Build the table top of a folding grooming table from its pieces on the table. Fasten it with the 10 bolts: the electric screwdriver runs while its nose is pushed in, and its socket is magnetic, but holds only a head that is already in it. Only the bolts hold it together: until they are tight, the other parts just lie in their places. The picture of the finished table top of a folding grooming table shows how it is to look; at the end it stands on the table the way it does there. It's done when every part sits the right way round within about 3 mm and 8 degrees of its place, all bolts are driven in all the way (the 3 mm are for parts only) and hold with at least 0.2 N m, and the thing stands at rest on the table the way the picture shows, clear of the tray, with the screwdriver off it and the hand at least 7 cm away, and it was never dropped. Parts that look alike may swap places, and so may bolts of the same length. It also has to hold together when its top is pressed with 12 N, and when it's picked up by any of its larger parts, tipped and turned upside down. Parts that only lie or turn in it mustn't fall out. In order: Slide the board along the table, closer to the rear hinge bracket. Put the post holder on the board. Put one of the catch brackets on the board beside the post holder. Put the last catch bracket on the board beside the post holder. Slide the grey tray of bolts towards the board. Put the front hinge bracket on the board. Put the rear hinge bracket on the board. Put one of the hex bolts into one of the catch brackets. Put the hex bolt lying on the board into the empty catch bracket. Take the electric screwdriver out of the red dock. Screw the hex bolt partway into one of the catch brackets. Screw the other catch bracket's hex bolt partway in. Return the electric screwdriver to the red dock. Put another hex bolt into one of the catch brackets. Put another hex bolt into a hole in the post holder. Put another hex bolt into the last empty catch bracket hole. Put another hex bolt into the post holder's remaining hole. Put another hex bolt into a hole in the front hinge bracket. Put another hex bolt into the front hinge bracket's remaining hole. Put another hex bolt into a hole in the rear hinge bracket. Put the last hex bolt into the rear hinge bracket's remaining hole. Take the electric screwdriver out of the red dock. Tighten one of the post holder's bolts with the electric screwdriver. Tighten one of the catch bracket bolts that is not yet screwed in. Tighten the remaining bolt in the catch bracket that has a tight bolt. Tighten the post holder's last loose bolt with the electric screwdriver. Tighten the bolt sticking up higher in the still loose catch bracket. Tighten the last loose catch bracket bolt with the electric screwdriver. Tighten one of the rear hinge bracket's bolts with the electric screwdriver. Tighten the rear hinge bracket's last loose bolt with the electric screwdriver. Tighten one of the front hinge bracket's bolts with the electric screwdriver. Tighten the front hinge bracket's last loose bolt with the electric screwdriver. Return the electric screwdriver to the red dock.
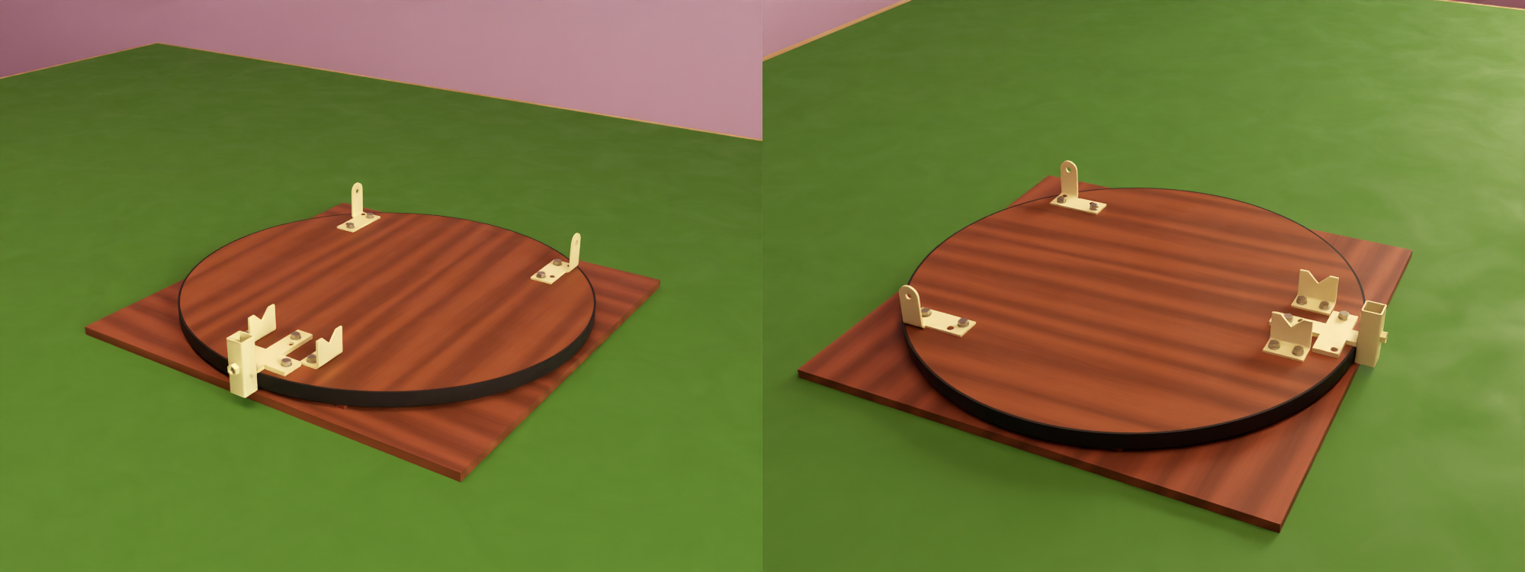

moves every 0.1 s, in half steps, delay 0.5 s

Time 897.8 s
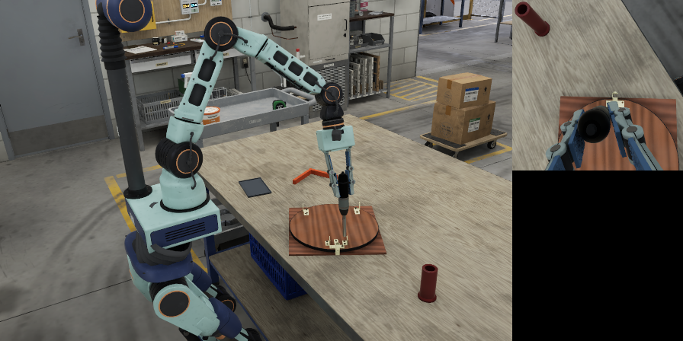C524 R554663572511595469403504478030e472549593

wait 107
R504504496500500502500
R511516489499500508500
R513520485501500508500
R509512493502500504500
hold
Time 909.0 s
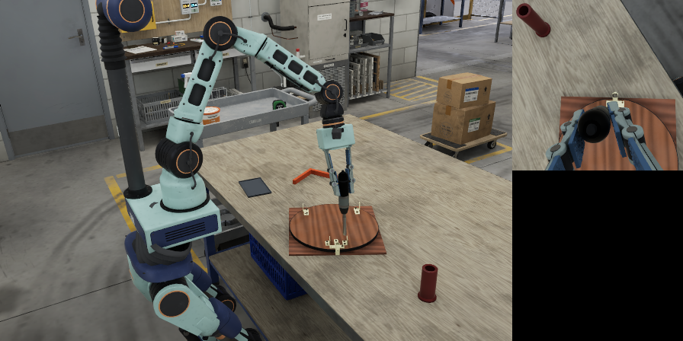C524 R554663572511595469403504478030e472549593

hold
hold
hold
hold
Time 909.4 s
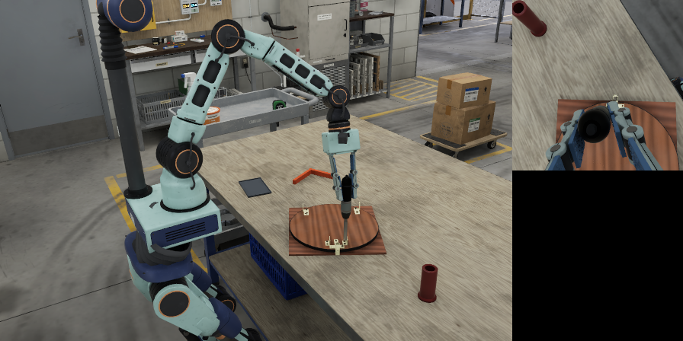C524 R556666569506595470402499478030e477552594

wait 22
R500498502
R499498508
R499502512
R499512510
R500518504
R500514500
